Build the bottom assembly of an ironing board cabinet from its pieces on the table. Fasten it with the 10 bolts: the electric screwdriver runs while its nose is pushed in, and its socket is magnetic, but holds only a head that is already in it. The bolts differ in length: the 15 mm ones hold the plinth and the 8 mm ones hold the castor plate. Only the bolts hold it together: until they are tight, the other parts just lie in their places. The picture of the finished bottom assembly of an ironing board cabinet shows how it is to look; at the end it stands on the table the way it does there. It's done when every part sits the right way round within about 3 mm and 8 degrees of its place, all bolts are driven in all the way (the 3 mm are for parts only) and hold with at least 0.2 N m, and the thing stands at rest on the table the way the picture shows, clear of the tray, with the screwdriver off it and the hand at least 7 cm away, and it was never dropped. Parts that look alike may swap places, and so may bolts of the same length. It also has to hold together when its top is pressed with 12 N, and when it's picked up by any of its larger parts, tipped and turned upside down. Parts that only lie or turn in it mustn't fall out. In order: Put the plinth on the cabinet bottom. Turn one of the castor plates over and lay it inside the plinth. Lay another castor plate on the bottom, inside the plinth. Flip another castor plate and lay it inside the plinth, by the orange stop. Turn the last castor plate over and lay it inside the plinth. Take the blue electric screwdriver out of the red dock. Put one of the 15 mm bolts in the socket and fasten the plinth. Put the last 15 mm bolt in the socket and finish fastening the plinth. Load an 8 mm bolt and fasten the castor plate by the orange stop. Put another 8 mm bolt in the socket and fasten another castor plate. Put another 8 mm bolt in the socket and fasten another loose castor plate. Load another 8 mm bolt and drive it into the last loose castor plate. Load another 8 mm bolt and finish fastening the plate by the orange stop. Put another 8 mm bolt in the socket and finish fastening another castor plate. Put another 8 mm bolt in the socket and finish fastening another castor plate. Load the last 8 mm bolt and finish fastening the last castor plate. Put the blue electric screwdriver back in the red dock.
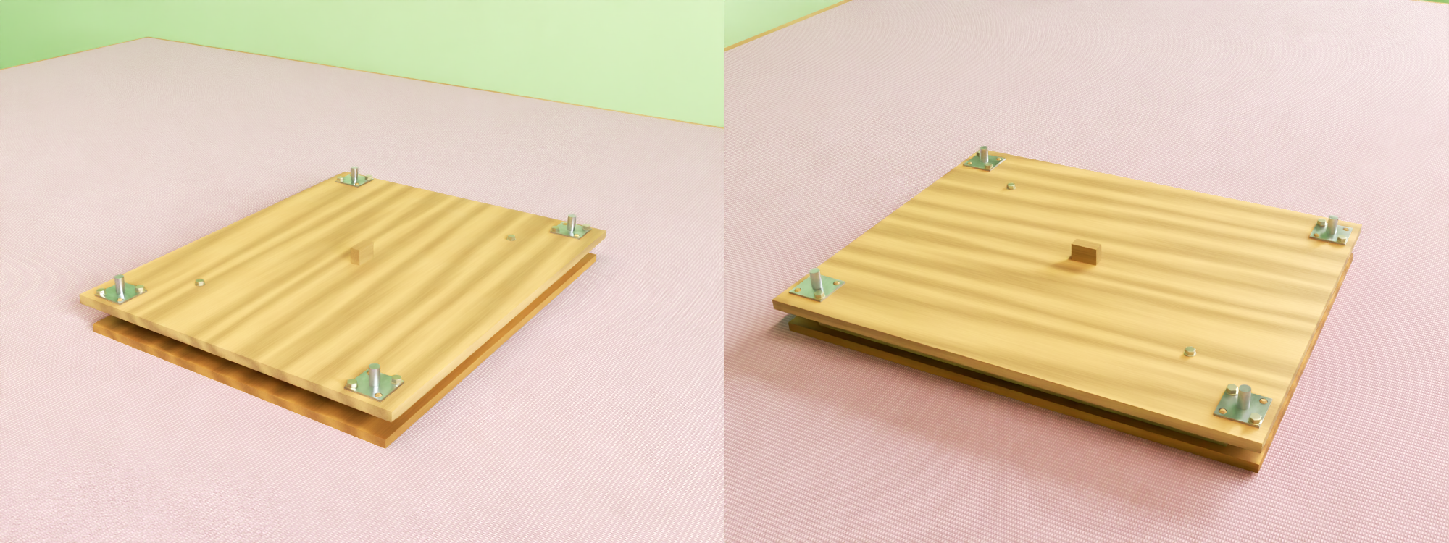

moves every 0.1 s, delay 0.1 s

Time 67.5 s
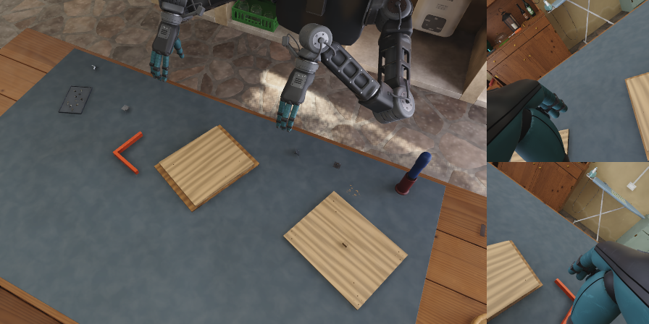C557 R440713480500600500457500410096t515488623i521606624m504606625r487607622e434723569 L531714434500600500543500590096t515512623i521394624m504394625r487393622e613720445

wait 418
R500498500 L500498500
R500492500e500492500 L500492500e500492500
R500484500e500484501 L500484500e500484500
R500477500e500476501 L500477500e501476500
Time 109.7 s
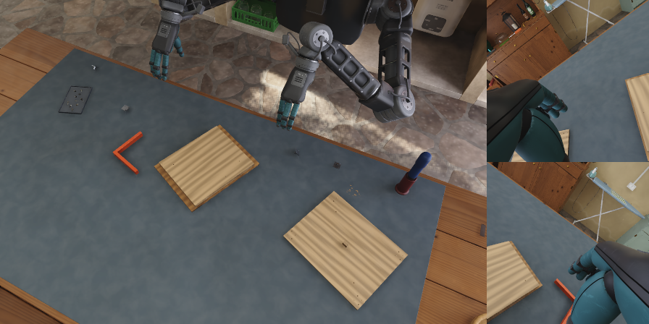C557 R440710480500600500457500410096t515488623i521606624m504606625r487607622e434722569 L531711434500600500543500590096t515512623i521394624m504394625r487393622e613719445

R500473500e500472501 L500473500e501472500
R500469500e500469501 L500469500e500469500
R499468500e501468501 L500468499e500468501
R500470500e502470501 L500470500e501470502
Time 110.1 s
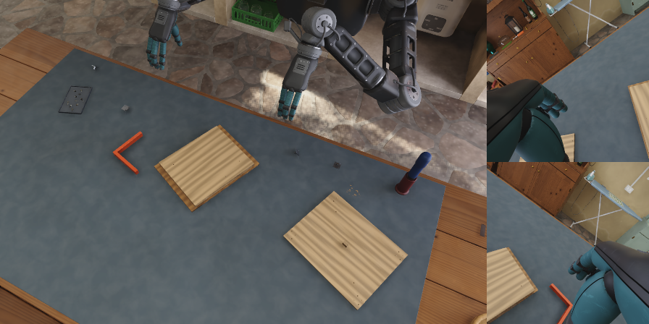C557 R440698480500600499457500410096t515488623i521606624m504606625r487607622e433711569 L531700434500600500543500590096t515512623i521394624m504394625r487393622e613708445

R500475500e503473501 L500475500e501474503
R500481500e504480501 L500481500e501480504
R500489500e504488501 L500489500
hold
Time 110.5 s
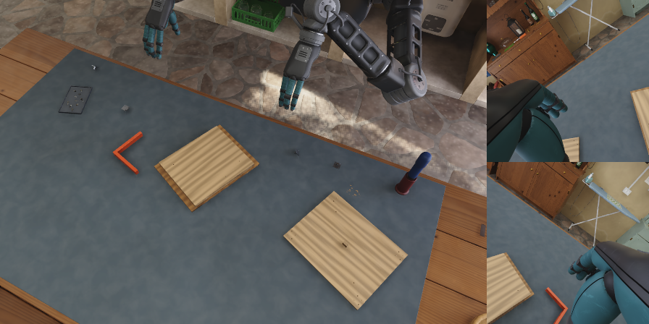C557 R440689480500600500457500410096t515488623i521606624m504606625r487607622e433700569 L531690434500600500543500590096t515512623i521394624m504394625r487393622e613697444

hold
hold
hold
hold
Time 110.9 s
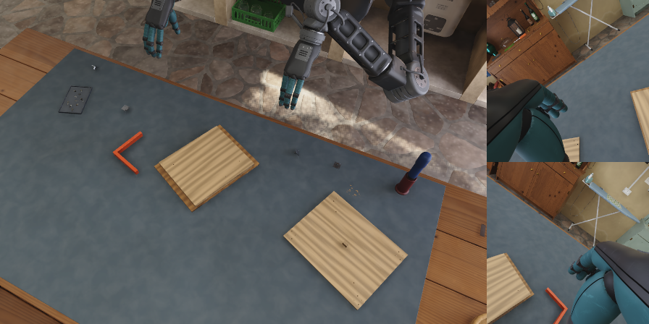C557 R440689480500600500457500410096t515488623i521606624m504606625r487607622e434699569 L531690434500600500543500590096t515512623i521394624m504394625r487393622e614696445

L500499500
hold
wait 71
Ri499500500m500490500r500497501
Ri497500500m500466493r500476499
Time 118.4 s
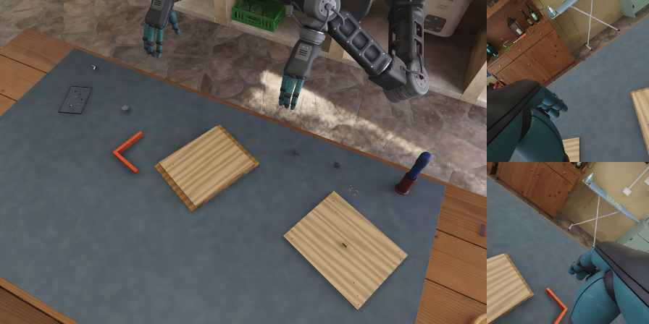C557 R440688480500600500457500410096t515488623i521606624m504606625r487607622e434699569 L531689434500600500543500590096t515512623i521394624m504394625r487393622e614695445

Ri495500500m501446471r501442481
Ri495500500m502453457r502441455
Rm501475463r503465450
hold
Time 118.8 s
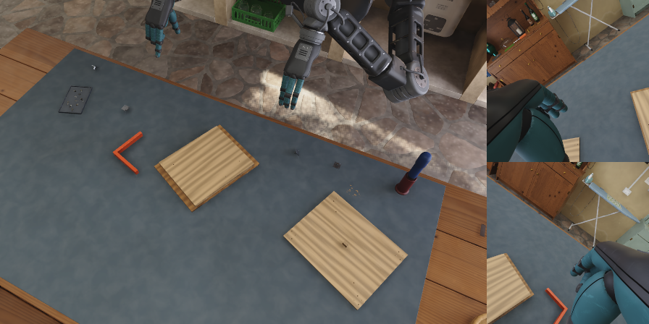C557 R440688480500600500457500410073t515488623i516605624m505547589r489542589e434699569 L531689434500600500543500590096t515512623i521394624m504394625r487393622e614695445

Rm501498493r501500487
Rm501500495r500500495
Rm500500496
hold
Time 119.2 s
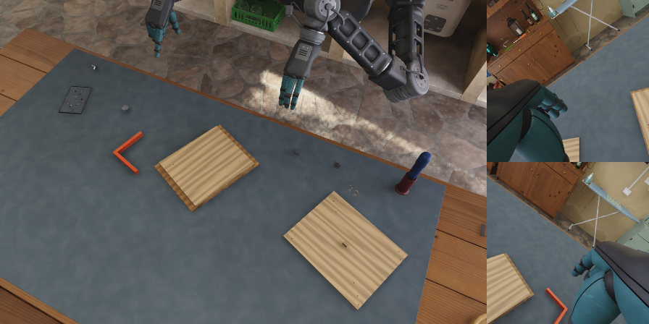C557 R440688480500600500457500410072t515488623i515605624m506544576r490540567e434699569 L531689434500600500543500590096t515512623i521394624m504394625r487393622e614695445

B501500505
B503500513
B505500522
B507500530
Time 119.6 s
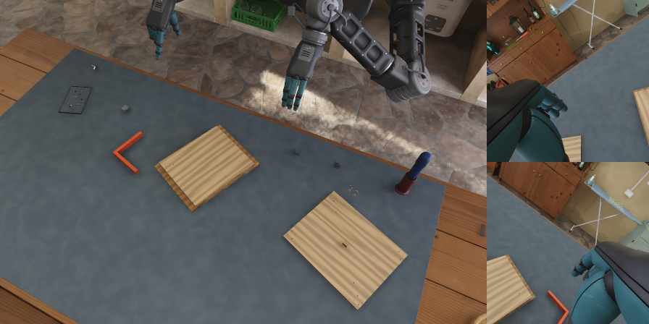C557 R441689477500600500459500409072t515488623i515605624m506543574r490540566e433699567 L533690432500600500541500591096t515512623i521394624m504394625r487393622e615695445

B509500538
B512499546
B514498554
B515498561
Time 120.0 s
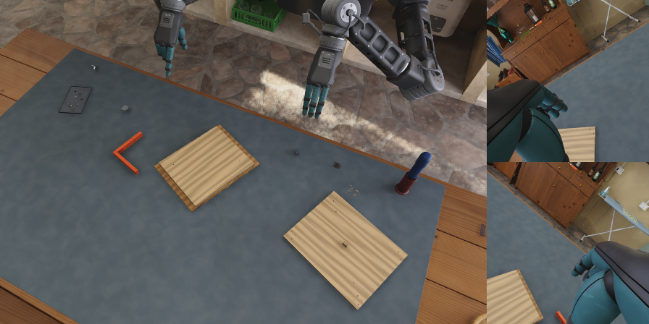C557 R450689459500600500470500405072t515488623i515605624m506543574r490540566e431699549 L546690425500600500530500595096t515512623i521394624m504394625r487393622e625695447

B517498567
B518496572
B520494576
B521493580
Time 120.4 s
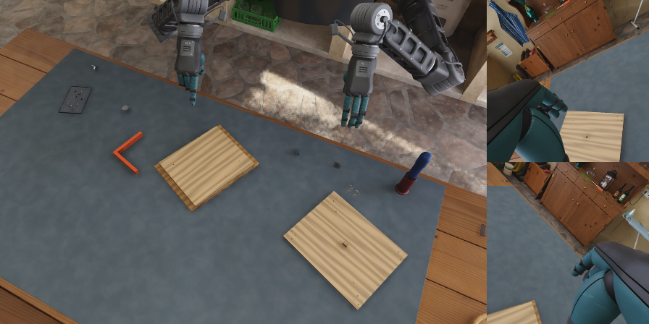C557 R468689431500600500490500401072t515488623i515605624m506543574r490540566e432699517 L569689417500600500511500599096t515512623i521394624m504394625r487393622e641695454

B522492583
B522491585
R500500500 B521489586
B520487587
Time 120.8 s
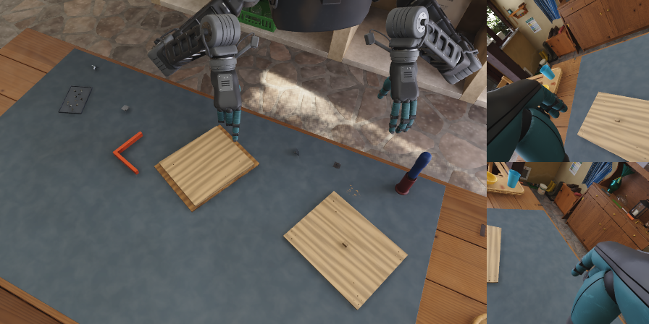C557 R495688402500600500514500401072t515488623i515605624m506543574r490540566e439699478 L596689413500600500487500599096t515512623i521394624m504394625r487393622e658695466

B519486586
B518486585
B517485582
B515485579
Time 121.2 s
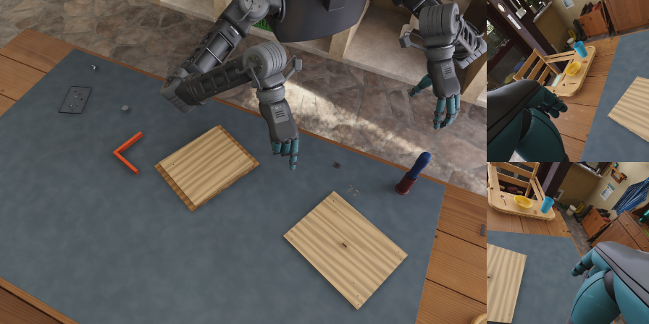C557 R526688381500600500538500407072t515488623i515605624m506543574r490540566e454699441 L621689416500600500463500593096t515512623i521394624m504394625r487393622e668695483

B513485574
B511485569
B509486563
B508488557
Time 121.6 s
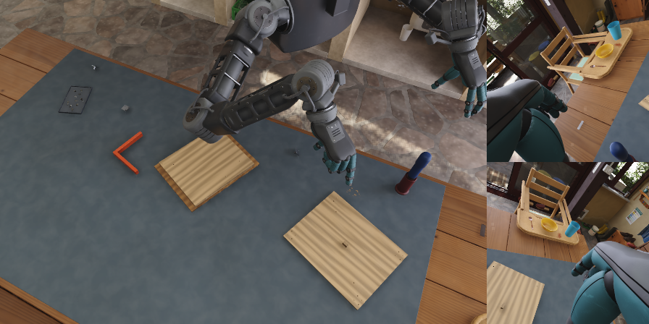C557 R554688371500600500556500417072t515488623i515605624m506543574r490540566e472699413 L640689425500600500444500583096t515512623i521394624m504394625r487393622e672695501

B506490550
B504491543
B503493535
B503494526
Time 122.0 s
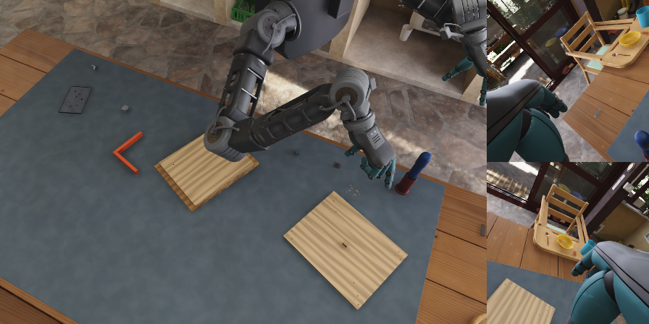C557 R573688368500600500567500426072t515488623i515605624m506543574r490540566e487699397 L651689434500600500433500574096t515512623i521394624m504394625r487393622e672695514

B502496517
B501498509
hold
hold
